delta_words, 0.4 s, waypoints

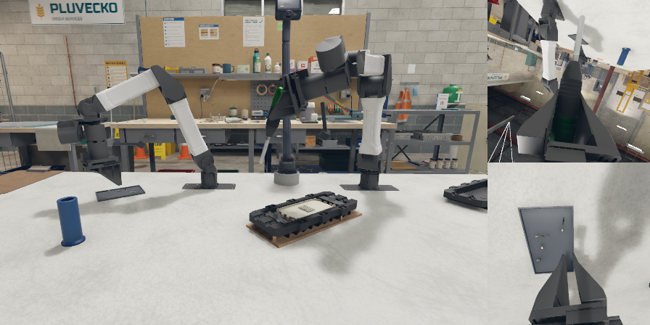R -420 258 849, 6 100 -2, 68 -6 -73, 14. L 85 36 730, -90 27 33, -31 13 -94, 35. Camera 312, 0 22 98, 100 0 0

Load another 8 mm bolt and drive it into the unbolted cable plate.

R left 28 down 12 away 47 tipaway 1 cw 4 tipleft 4 L right 0 close 10
